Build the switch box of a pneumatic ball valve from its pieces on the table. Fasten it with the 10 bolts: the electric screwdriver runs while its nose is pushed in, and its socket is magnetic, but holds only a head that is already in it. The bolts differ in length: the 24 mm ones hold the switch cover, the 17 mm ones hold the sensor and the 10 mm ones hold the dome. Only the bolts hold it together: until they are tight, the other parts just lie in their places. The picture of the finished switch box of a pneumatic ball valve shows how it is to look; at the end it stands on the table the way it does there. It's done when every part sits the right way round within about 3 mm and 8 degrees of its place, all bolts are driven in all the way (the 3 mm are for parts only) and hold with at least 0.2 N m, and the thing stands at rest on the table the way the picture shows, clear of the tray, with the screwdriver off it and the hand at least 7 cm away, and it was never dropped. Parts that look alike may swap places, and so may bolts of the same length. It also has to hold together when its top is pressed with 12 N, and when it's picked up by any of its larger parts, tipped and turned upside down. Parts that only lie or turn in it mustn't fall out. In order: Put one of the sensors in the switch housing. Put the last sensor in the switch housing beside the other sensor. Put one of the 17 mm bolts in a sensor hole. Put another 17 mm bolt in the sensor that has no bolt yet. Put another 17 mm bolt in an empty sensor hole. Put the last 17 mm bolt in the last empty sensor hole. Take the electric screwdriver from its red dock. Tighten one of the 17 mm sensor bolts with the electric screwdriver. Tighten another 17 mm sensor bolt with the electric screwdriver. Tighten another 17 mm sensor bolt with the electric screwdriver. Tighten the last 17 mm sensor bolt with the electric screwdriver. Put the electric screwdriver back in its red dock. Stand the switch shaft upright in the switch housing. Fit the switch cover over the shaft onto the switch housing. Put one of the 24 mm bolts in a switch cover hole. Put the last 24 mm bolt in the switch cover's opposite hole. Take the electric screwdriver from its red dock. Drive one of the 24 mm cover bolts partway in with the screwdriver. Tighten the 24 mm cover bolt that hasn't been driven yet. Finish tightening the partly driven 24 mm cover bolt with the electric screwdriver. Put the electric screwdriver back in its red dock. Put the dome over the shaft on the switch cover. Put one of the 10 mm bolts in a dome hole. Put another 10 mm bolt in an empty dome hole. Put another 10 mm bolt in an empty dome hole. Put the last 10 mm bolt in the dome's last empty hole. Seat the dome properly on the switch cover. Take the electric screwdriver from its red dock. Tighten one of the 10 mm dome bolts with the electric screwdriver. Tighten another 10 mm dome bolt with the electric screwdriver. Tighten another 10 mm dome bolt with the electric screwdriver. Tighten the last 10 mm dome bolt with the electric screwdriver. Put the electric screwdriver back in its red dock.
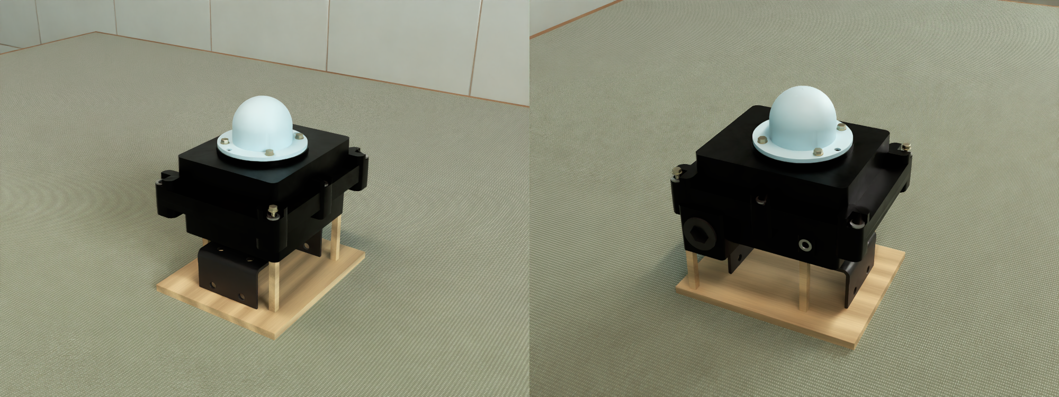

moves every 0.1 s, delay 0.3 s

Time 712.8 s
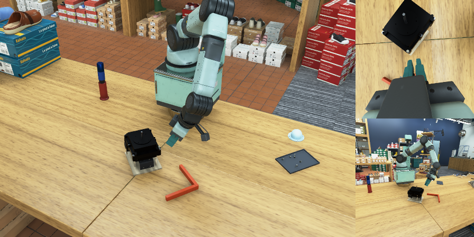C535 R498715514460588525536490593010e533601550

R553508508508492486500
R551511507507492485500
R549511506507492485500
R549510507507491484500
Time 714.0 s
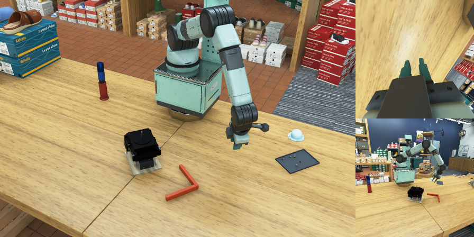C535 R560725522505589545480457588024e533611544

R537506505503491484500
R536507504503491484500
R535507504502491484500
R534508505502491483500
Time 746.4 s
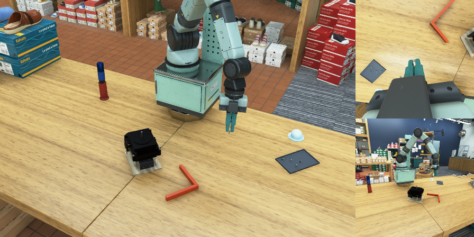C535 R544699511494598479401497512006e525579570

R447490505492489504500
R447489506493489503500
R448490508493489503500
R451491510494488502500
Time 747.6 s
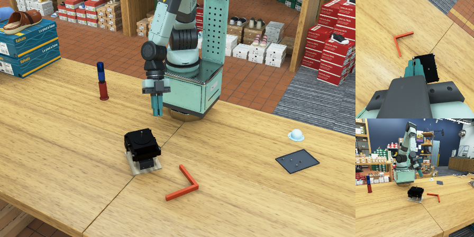C535 R479690521507584446407485465006e505570580

R465529516496491492500
R466530517496492491500
R470529516496493492500
R476528514497495493500e458539486
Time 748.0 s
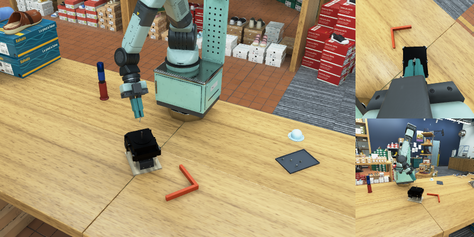C535 R459700530525579444413492451006e482585563

R484524510498497495500
R491519505499498498500
R495514502
R498509501500500500500
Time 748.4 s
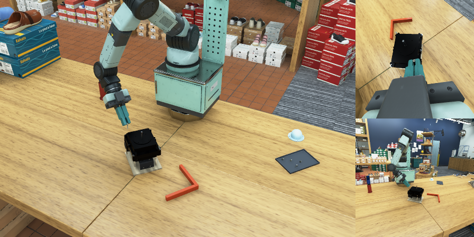C535 R448712536539572443418499443006e464601557

R500506500
hold
hold
hold
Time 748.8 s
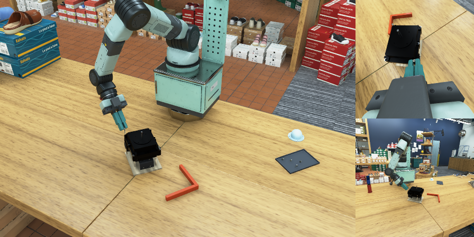C535 R446718537541571443419500442006e460605556

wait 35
R500501500
R500503500
R500503500
R500502501
hold
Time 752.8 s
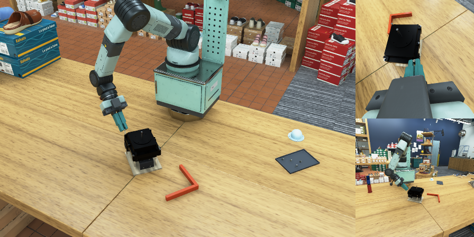C535 R446718537541572443419500442006e460606556

R500501500
hold
R501501500
hold
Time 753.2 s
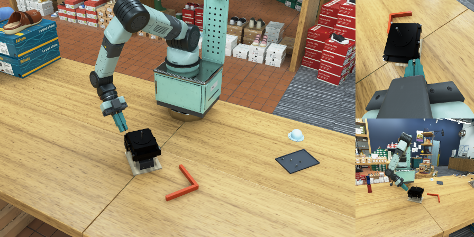C535 R446719537541572443419500442006e460606555

R500501500
hold
R499502500
R500503500
R500504500
R500503500
R500503500
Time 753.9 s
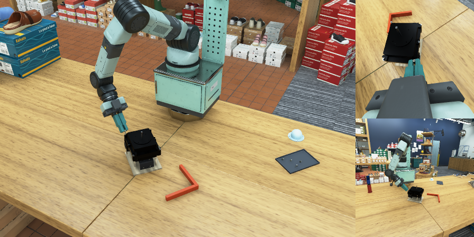C535 R446720537541572443419500442006e459607555

R500503500
R500503500
R500502500
hold
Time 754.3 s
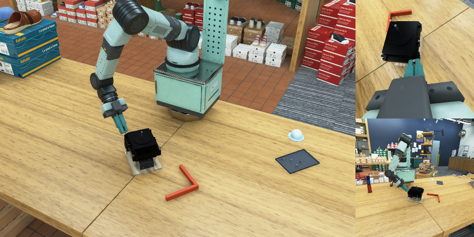C535 R446721537540572443419500442006e459608555

hold
hold
hold
hold
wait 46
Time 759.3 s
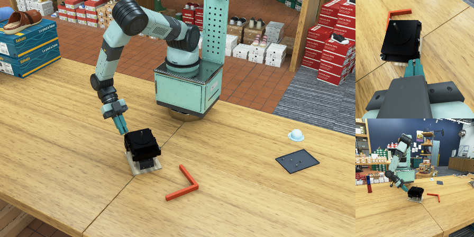C535 R446722537540572443419500442006e459609555

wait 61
R500501500500500500514
R500501500500500500504
hold
R500498500
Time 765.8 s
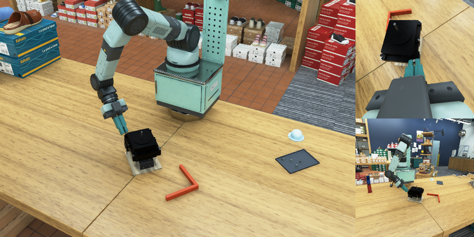C535 R446722537540572443419500442006e459609555

R500495500
R500492500
R498488501500501501500
R495485504500502504500
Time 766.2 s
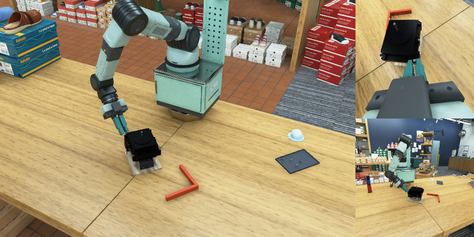C535 R446722537540572443419500442010e459608555

R490486506500504507500
R485487508500506511500e511483506
R481489511500507515540
R479490514500508517540
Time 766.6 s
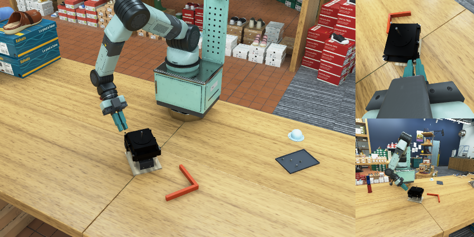C535 R445716538536573442417496444010e462602558

R478491516501509516540
R477491517502509516540
R477490518503509516527e514488503
R477490520505510516500
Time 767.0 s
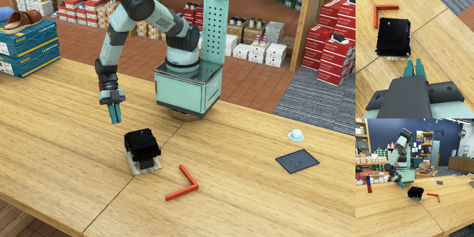C535 R436712543513578439415478453018e466595561

R479490521505511515500
R479491522506511514500
R478492523508511513500
R479493523509512512500e517500491
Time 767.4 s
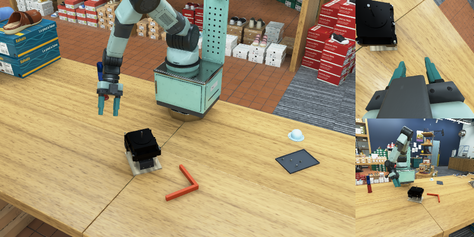C535 R426708552486581444416460464052e472590562

R480494526509513512500
R480494527510513510500
R481494530511513509500
R482494531511514507500
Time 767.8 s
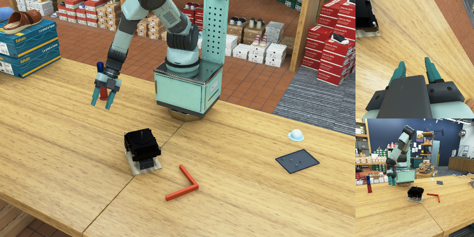C535 R417704562461582458419448473052e479589560

R484495532511515505500
R484494533511515503500
R485493535511515502500
R487493535511516500500
